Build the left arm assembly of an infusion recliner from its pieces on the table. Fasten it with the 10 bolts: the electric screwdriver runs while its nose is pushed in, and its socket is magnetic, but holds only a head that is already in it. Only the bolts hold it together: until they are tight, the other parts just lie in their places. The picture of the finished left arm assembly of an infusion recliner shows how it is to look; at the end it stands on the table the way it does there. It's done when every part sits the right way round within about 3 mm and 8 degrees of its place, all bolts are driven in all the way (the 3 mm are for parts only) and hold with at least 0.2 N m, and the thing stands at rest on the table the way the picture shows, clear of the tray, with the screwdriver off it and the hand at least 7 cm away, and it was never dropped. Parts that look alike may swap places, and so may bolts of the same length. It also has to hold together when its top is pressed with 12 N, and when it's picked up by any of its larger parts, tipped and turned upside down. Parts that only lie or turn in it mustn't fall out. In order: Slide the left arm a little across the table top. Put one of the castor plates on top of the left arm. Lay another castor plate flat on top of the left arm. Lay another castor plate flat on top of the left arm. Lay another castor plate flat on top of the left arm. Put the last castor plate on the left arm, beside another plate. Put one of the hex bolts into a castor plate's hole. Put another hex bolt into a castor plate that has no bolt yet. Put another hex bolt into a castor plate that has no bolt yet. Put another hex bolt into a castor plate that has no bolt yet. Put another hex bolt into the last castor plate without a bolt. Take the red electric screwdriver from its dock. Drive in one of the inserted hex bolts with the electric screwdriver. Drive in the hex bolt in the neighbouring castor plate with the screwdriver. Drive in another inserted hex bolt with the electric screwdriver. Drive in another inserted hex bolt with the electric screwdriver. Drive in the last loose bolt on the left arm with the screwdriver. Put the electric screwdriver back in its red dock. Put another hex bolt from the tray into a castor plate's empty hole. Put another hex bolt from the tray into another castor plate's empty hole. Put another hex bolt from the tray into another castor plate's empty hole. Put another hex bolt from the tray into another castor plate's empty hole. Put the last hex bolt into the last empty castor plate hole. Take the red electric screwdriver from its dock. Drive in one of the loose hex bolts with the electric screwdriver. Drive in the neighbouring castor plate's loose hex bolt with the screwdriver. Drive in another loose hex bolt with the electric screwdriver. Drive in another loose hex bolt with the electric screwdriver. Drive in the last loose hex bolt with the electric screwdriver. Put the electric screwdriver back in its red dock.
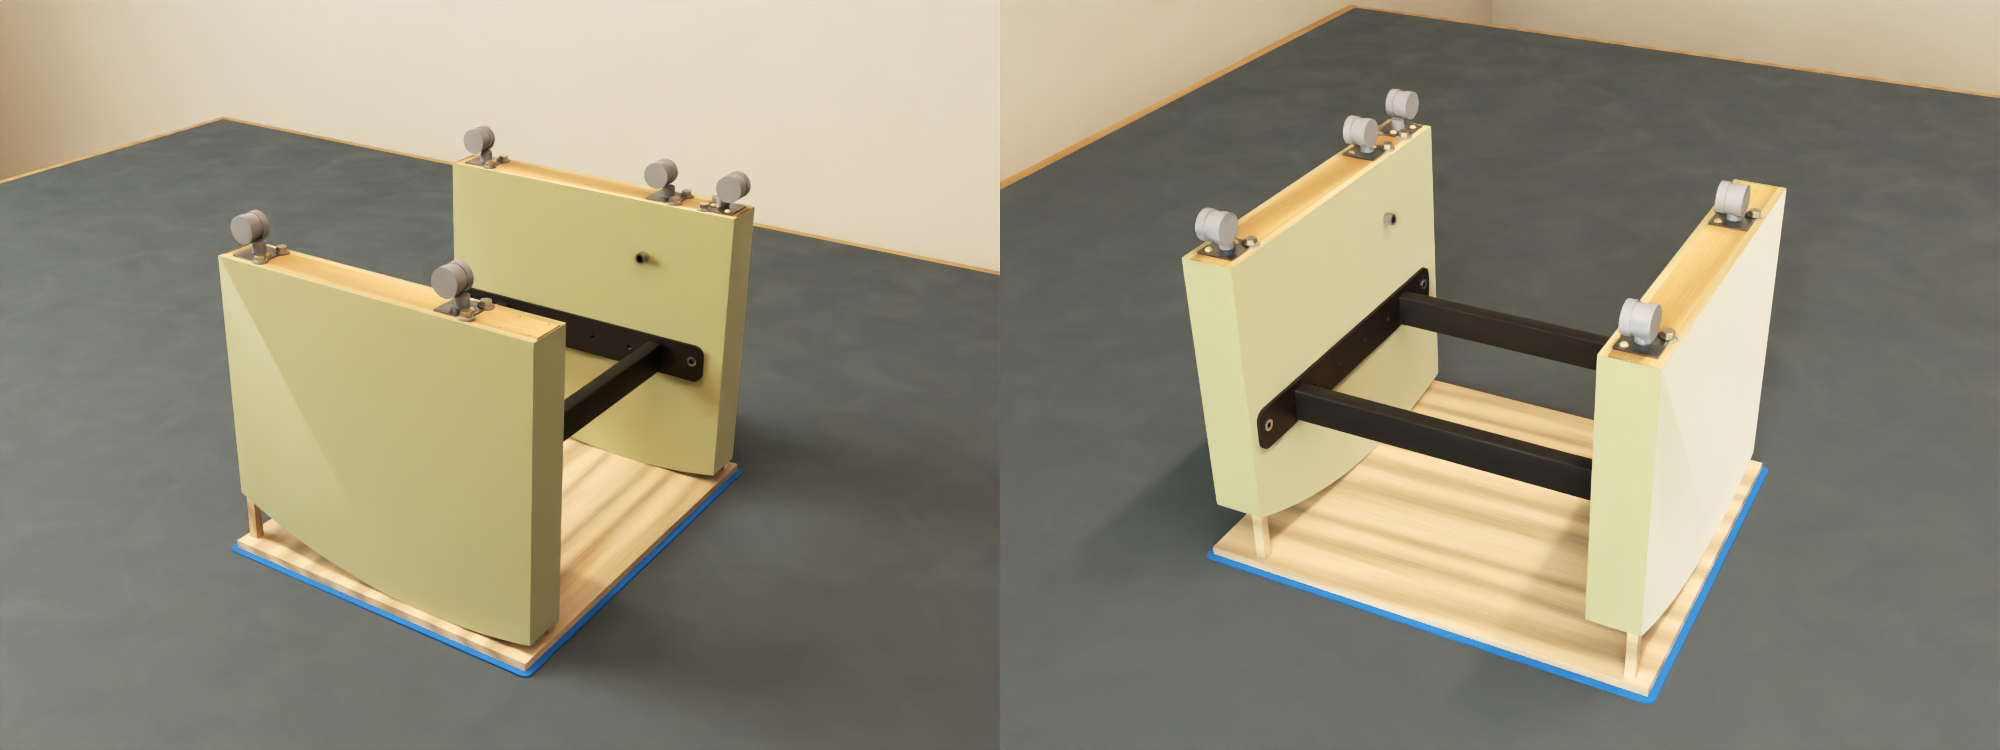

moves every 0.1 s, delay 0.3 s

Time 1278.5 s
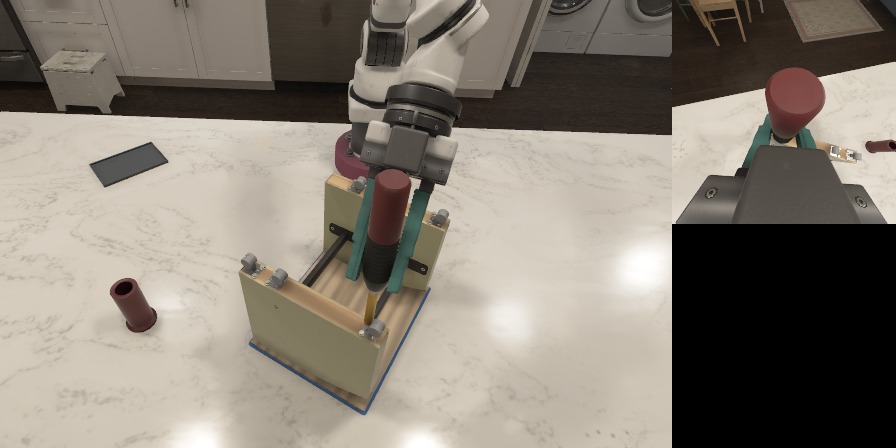C546 R508583307477574437406501535030

hold
hold
hold
hold
hold
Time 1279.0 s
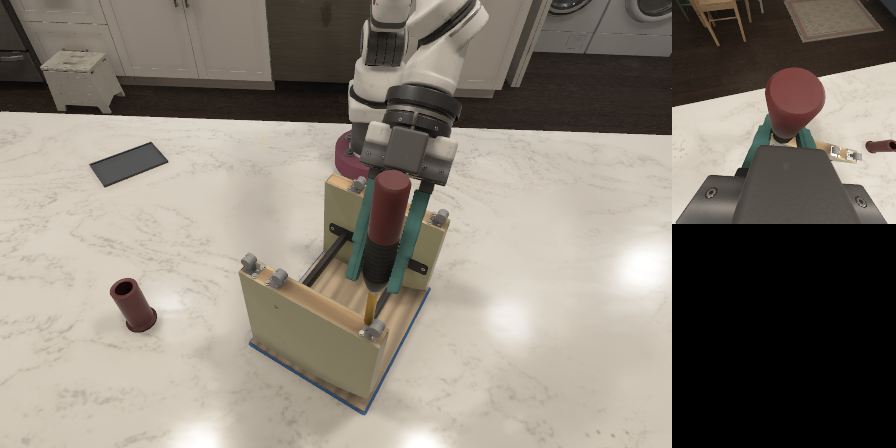C546 R508583307477574437406501535030

hold
hold
R500503499
hold
hold
